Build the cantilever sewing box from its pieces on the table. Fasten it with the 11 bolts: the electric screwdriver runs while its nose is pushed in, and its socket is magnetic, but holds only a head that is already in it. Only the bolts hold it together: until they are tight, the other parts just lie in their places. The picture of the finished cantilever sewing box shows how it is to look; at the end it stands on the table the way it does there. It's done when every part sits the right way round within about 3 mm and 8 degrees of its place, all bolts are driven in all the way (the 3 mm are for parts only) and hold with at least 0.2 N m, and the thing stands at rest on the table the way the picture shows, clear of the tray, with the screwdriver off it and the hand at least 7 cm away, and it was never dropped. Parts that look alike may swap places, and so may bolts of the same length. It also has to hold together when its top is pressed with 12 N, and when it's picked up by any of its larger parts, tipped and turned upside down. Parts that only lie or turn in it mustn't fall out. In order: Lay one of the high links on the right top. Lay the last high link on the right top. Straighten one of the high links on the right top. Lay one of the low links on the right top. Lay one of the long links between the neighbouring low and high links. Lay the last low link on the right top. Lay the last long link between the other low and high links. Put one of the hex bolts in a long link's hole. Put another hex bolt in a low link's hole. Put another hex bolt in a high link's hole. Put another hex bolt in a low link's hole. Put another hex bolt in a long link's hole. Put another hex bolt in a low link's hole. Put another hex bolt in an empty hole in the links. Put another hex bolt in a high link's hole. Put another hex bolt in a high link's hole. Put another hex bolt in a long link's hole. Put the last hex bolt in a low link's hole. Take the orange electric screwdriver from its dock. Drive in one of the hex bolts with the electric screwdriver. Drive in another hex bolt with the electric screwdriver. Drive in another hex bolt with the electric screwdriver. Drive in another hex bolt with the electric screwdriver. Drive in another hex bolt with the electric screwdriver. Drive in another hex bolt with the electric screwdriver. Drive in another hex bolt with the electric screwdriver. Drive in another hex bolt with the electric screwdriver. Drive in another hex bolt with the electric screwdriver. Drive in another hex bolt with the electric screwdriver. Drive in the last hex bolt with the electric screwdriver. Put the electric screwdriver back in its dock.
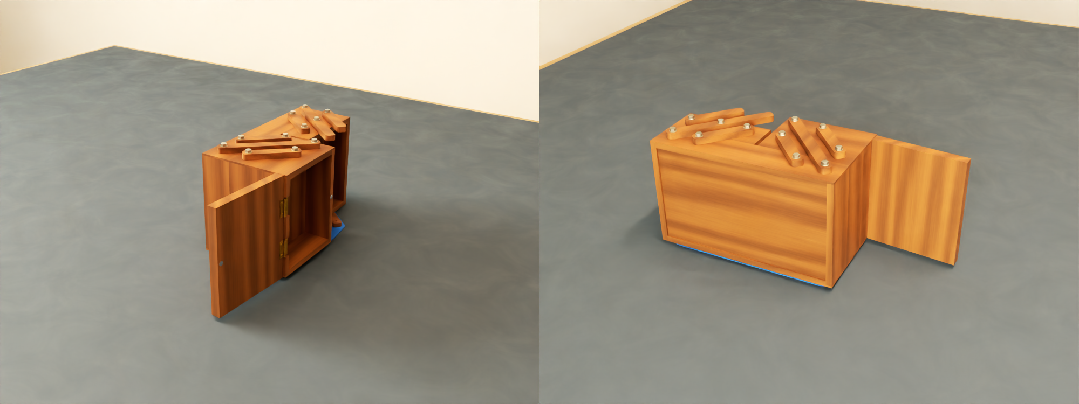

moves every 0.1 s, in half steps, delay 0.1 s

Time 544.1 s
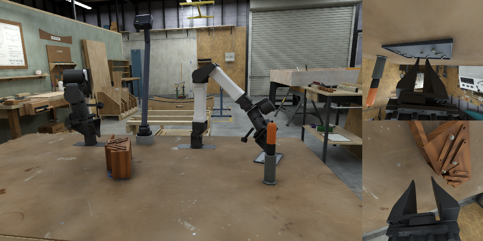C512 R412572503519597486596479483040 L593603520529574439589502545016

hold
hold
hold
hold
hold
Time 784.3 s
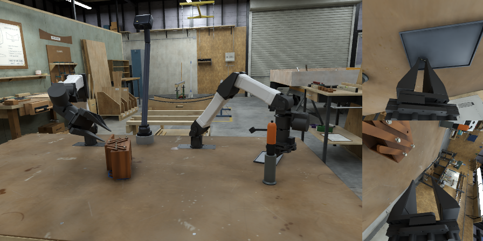C512 R436559470578546459558421522040 L590605508494600504576502565015

hold
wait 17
L498514500500496500500
L502494496498498498514
L503486492496500496507
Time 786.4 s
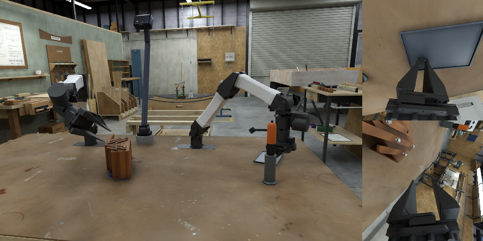C512 R436559470578546459558421522040 L589605507493600504576503565029

L512486499
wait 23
L508482497497500494500
L507474493495500493500
L507468493493500493500
L507464491493500491500
L509458491493488491500
L511452491493470489500
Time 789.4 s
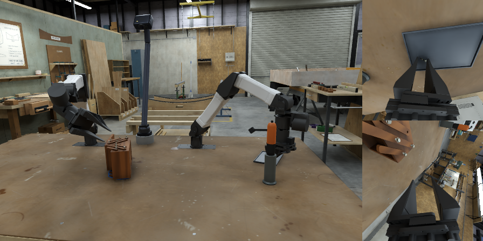C512 R436559470578546459558421522040 L589604507494600504576502565022

L513452491495446489500
L513454491497422488500
L513462493499400488500
L513472495501382488494
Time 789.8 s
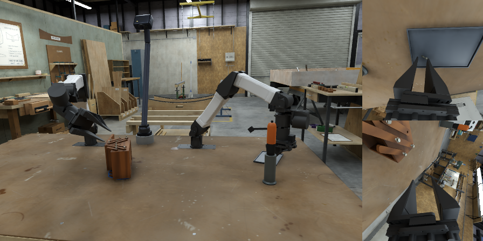C512 R436559470578546459558421522040 L590602507495600503563501577022

L514478495501370488500
L518480498501362488500
L518484502501364488500
L520486504501370488500
